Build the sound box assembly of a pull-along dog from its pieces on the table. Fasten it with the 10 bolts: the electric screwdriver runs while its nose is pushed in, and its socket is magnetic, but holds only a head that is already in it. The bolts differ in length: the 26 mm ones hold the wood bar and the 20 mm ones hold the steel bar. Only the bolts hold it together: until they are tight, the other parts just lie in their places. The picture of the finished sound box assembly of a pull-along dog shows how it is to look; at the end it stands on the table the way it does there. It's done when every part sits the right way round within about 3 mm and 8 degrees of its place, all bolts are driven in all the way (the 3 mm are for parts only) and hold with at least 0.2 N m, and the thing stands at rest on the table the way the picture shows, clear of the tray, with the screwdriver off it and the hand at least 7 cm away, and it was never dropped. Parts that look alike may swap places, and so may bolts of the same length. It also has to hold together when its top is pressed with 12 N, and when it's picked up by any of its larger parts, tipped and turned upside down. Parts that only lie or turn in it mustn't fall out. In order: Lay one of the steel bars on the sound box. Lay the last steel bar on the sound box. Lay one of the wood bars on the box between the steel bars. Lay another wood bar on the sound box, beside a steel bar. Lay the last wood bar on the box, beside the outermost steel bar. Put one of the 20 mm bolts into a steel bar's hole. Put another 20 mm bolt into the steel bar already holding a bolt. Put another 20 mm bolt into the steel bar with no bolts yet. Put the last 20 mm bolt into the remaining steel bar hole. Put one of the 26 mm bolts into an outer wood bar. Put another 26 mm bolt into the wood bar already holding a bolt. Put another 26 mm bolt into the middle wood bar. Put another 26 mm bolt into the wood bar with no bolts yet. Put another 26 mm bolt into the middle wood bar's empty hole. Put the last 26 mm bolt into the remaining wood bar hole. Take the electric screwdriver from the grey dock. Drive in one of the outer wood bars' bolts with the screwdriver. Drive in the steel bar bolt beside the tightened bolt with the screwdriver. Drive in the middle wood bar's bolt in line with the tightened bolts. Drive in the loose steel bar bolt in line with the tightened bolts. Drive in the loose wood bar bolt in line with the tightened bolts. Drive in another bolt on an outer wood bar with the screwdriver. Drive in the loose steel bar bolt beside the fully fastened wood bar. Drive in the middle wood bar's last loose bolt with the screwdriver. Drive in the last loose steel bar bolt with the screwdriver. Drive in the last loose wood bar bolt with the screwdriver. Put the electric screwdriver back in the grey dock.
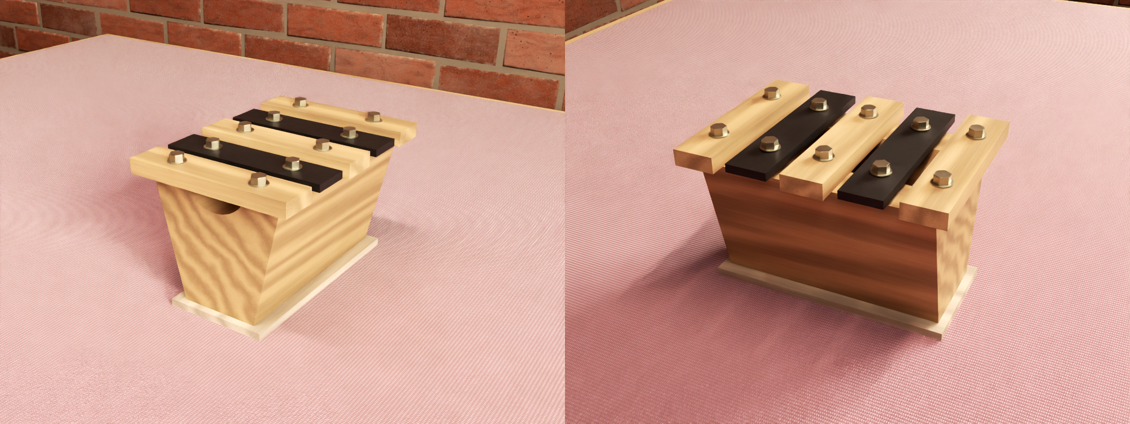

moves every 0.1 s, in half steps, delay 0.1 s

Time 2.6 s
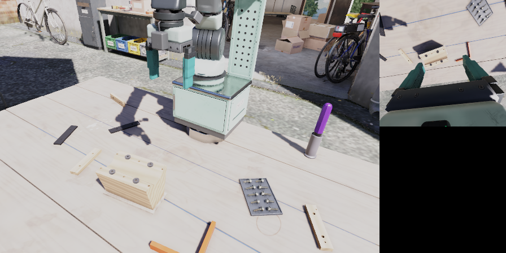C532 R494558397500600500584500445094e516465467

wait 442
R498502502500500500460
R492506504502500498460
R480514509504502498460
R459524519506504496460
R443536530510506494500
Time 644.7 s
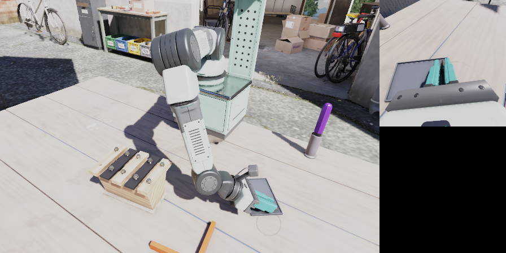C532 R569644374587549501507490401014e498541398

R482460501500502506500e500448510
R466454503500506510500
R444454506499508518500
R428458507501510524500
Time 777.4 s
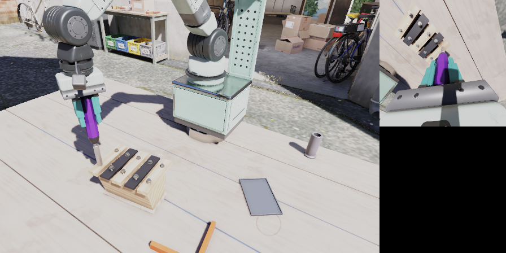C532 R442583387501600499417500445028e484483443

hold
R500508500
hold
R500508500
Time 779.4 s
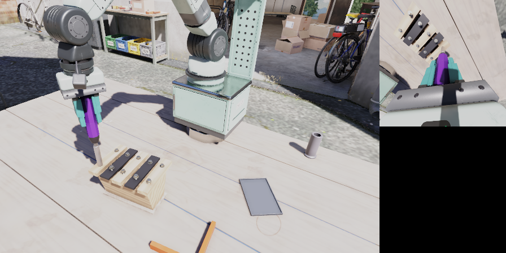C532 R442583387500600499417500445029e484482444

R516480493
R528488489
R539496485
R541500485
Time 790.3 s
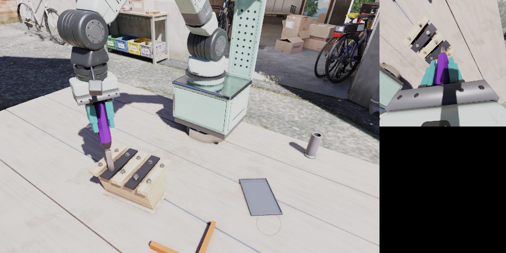C532 R452584383501600500417500444029e488482441

hold
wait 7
R500502500
R500496500
R500488500e496496508
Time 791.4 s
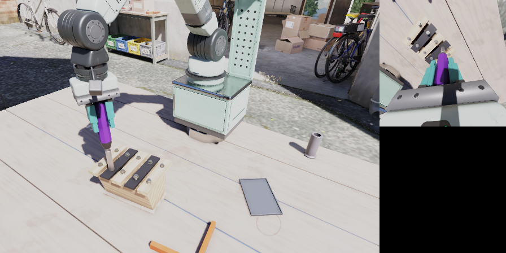C532 R452584383501600500417500445029e488482441

R500482500
R500474500
R506474496
R514478491
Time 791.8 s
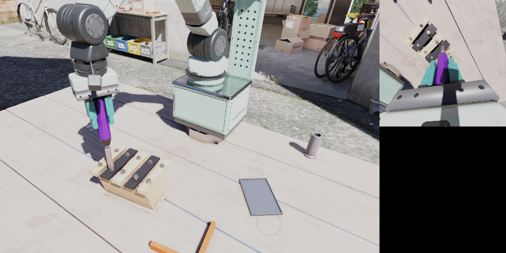C532 R452581383501600499417500445029e488481443

R528486487
R541494483
R543500484
R530502487
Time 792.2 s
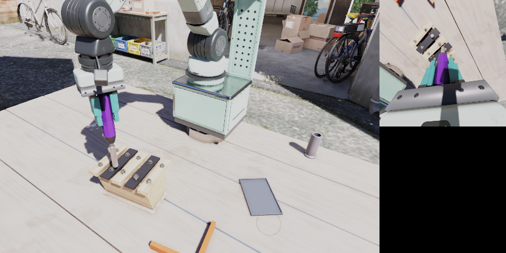C532 R457578380500600499417500445029e491480443

R514502495
R504502500
R502500500
hold
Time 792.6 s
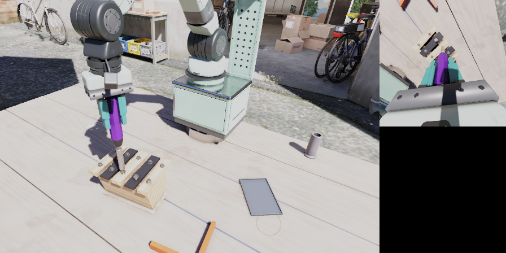C532 R461579379500600499417500445029e493480442

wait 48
R500502500
R500506500
R500508500
R500506500
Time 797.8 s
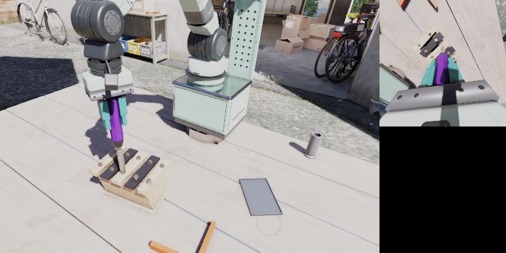C532 R461580379500600499417500445029e493480441

R500504500
R500506500
R500506502
R500506502
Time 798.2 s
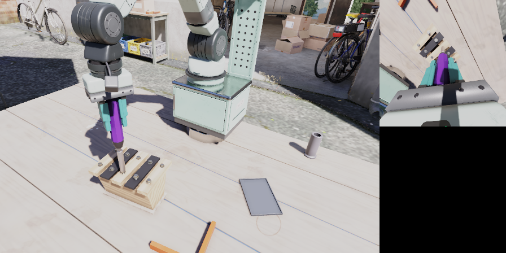C532 R461580378501600499417500445029e493480441

hold
R500506502
hold
R500508502
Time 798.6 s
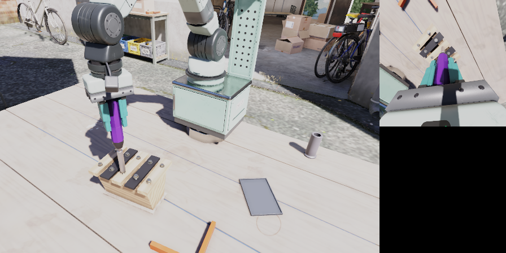C532 R461581379501600499417500445029e493480441

hold
hold
hold
R500502500
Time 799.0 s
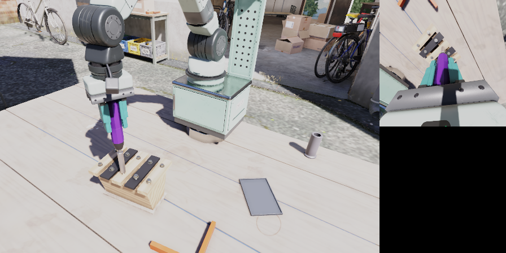C532 R461582379501600499417500445029e492480441

hold
R500504500
hold
hold
R500504500
hold
R500506502
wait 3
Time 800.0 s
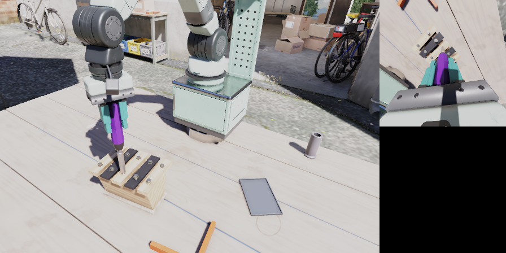C532 R461582379501600499417500445029e492480441

R500506500
hold
R500506500
hold
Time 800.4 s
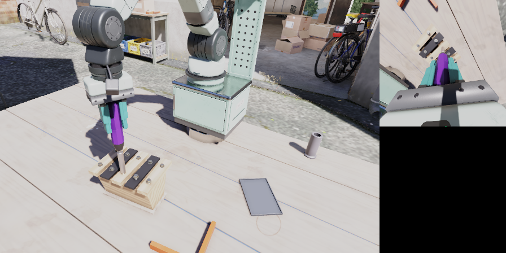C532 R461582379501600499417500445029e492480441

R500508502
hold
R500508502
R500508500
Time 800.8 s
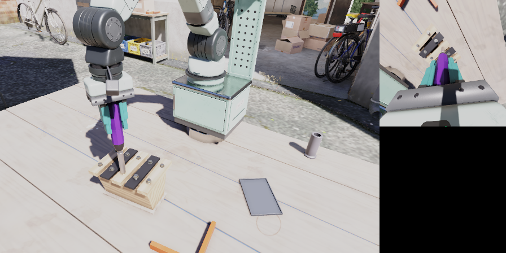C532 R461583379501600499417500445029e492480441

hold
hold
hold
R500508502
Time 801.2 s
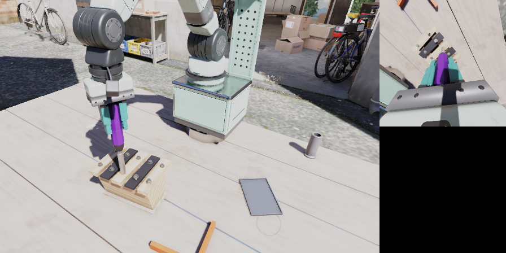C532 R461583379501600499417500445029e492481441

hold
hold
hold
R500508500
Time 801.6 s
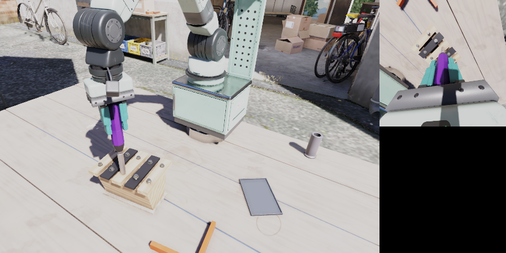C532 R461583379501600499417500445029e492481441

hold
hold
hold
R500508502
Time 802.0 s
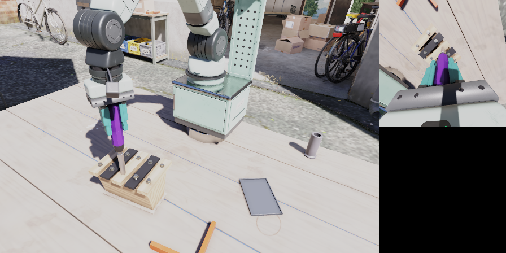C532 R461583379501600499417500445029e492481440

hold
R500508500
hold
R500508500
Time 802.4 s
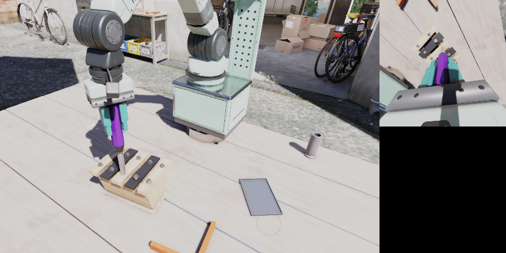C532 R461584379501600499417500445029e492481440

hold
hold
hold
hold
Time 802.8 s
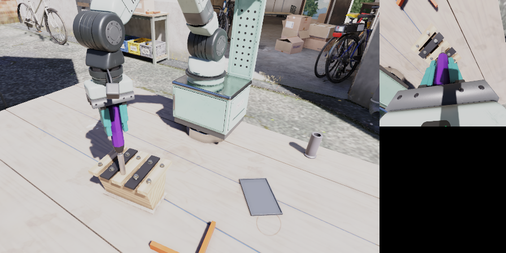C532 R461584379501600499417500445029e492481440

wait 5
R498504502
R498500502
R500494502
R500486502
R500482502
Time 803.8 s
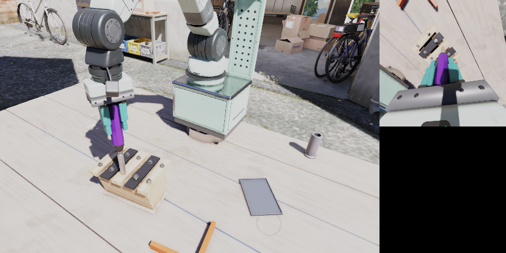C532 R461583379501600499417500445029e492481441

R500474500
R510478494
R522484489
R533492485
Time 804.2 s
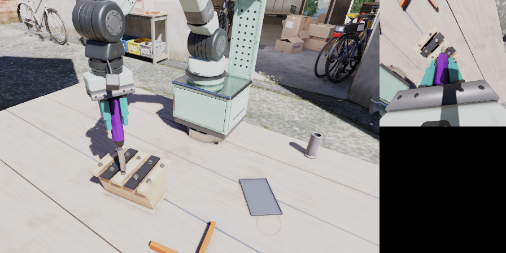C532 R462579378500600499417500445029e493480442

R541498481
R535502483
R520502491
R508502496
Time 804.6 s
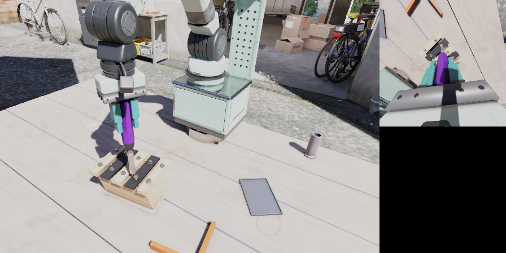C532 R469579375500600499417500445029e496479440

R502500500
hold
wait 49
R502500500
R504502498
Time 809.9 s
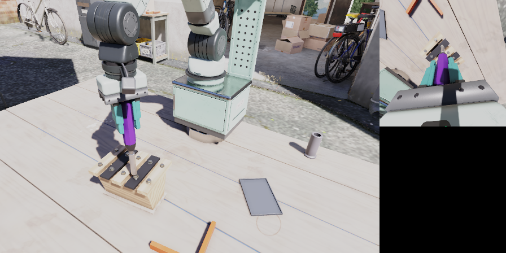C532 R470579375500600499417500445029e497479440

R504504498
R504506498
R502506500
R500504500
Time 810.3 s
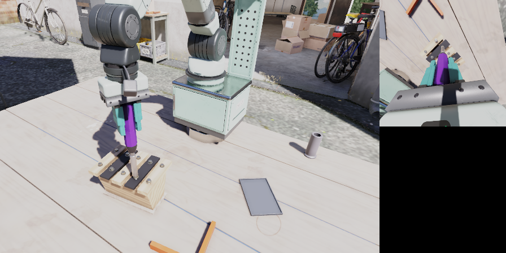C532 R471581374500600499417500445029e497480439

R500504500
R500504500
R500506500
hold
R500506500
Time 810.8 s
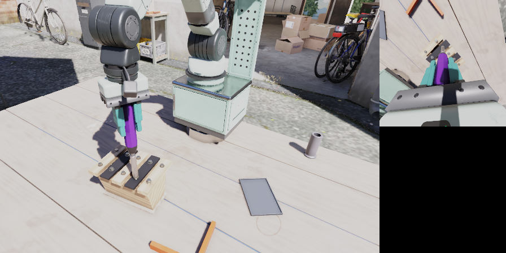C532 R470581374501600499417500445029e497480439

R500506500
hold
R500506502
hold
R500508502
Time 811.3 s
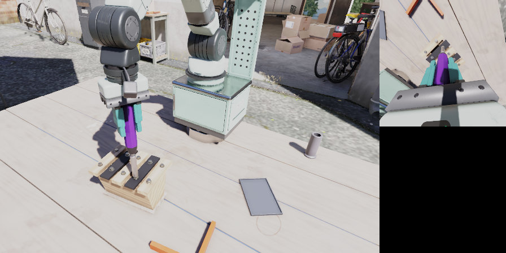C532 R470581374501600499417500445029e497480439

hold
hold
hold
R500502502
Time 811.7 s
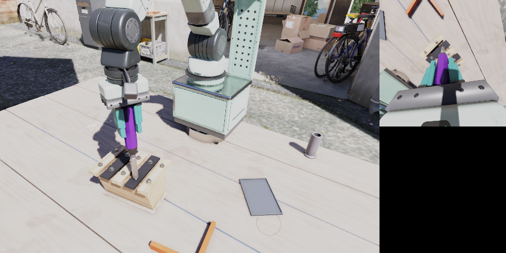C532 R470582374501600499417500445029e496480439

R500504502
hold
R500504500
R500504500
R500506500
hold
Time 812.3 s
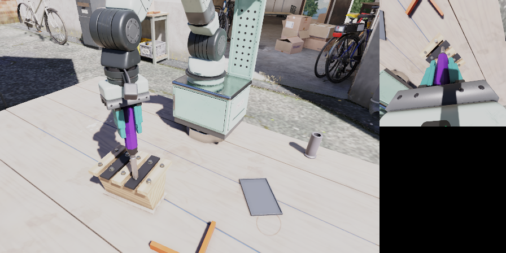C532 R470582374501600499417500445029e496480439

R500506500
hold
R500506502
R500506502
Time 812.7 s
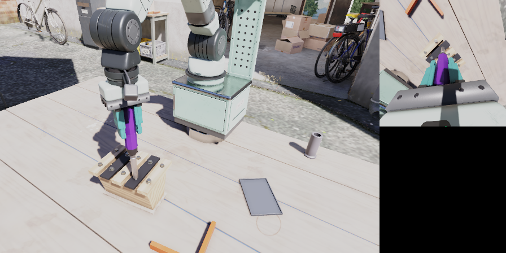C532 R471583374500600499417500445029e496480438

hold
R502506500
hold
R500506500
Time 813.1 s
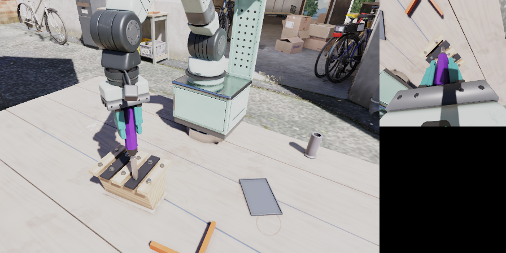C532 R470583374500600499417500445029e496480438

R500506500
hold
R502506500
R502506500
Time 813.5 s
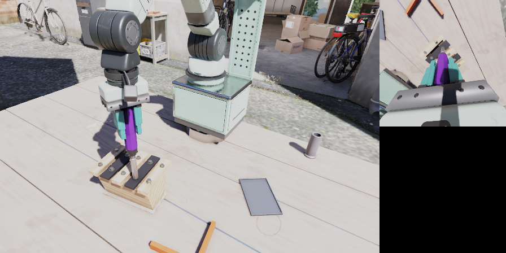C532 R470583374501600499417500445029e496481438

R502508500
hold
hold
R502506502
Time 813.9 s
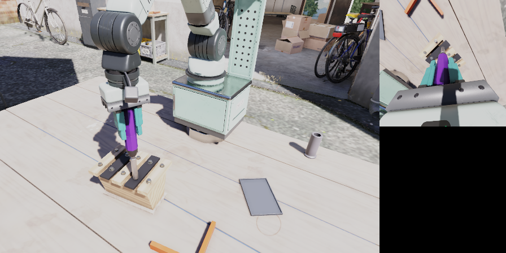C532 R471584374500600500417500445029e496481438

R502508500
R502508500
hold
hold
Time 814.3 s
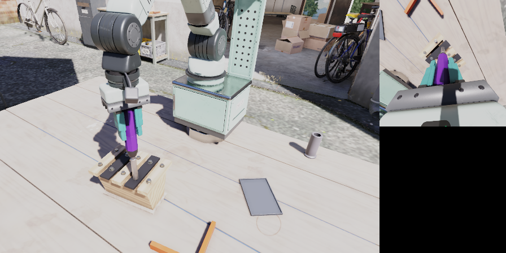C532 R470584374500600499417500445029e496481438

R500508500
hold
hold
hold
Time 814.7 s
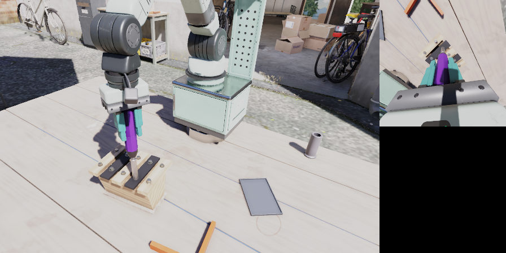C532 R470584374500600499417500445029e496481438

hold
R500506500
hold
hold
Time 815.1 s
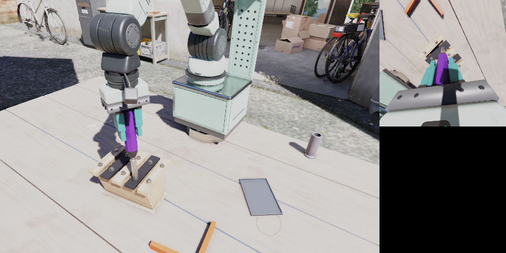C532 R470584374501600499417500445029e496481438

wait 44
R502502500
R502496500
R502488500
R502482500
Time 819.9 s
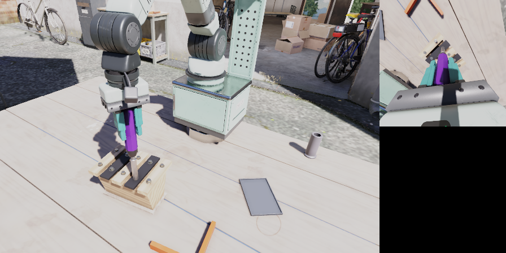C532 R470584374500600499417500445029e496481438

R500474498
R506474496
R514480493
R528486487
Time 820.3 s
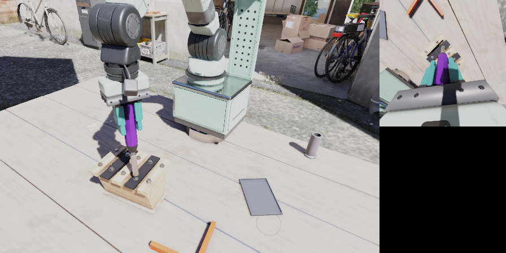C532 R471580374501600499417500445029e497480439

R539492481
R543498482e510502494
R530502487
R516502495
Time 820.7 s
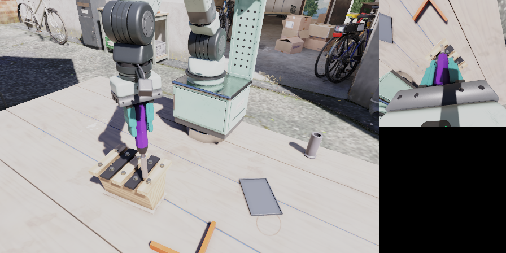C532 R479579370500600499417500445029e500479438

hold
hold
hold
R500498500
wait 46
R500500500
R502504498
R502508500
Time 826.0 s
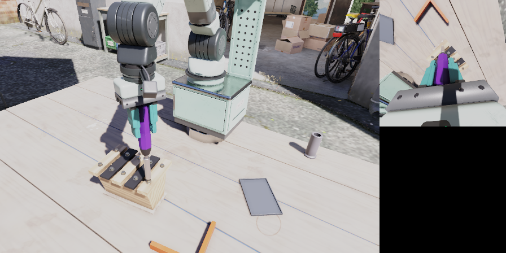C532 R480579370500600499417500445029e500479438

R500508500
R498504502
R498502502
R498502502
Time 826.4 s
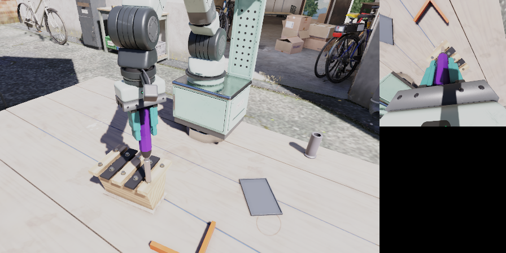C532 R480581370500600499417500445029e500480437

hold
R498500500
hold
R500500502
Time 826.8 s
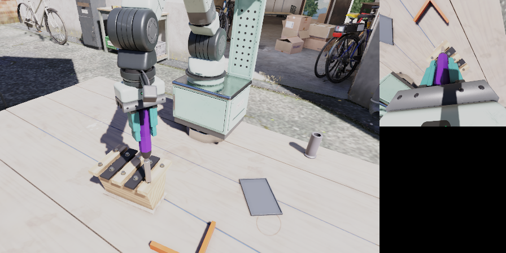C532 R480581370501600499417500445029e500480437

R500498502
hold
R498500500
hold
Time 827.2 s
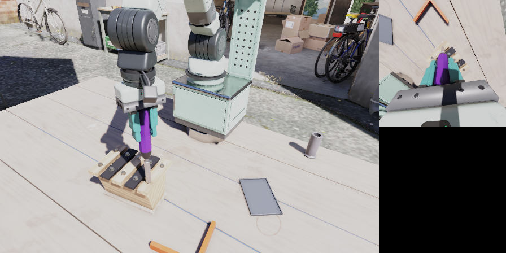C532 R480582370501600499417500445029e500480437

R500502500
hold
hold
R498504502
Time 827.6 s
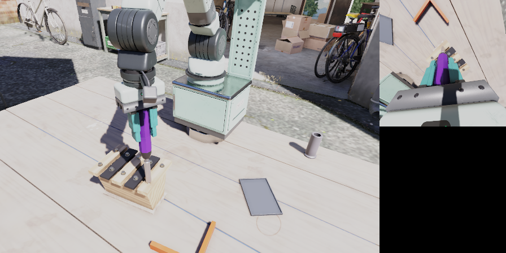C532 R480582370501600499417500445029e500480437

hold
R498506500
R500506500
hold
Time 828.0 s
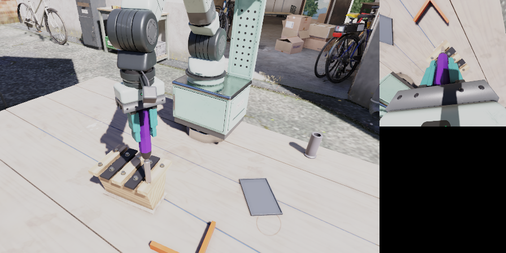C532 R480582370501600499417500445029e499480437

hold
R498506502
hold
hold
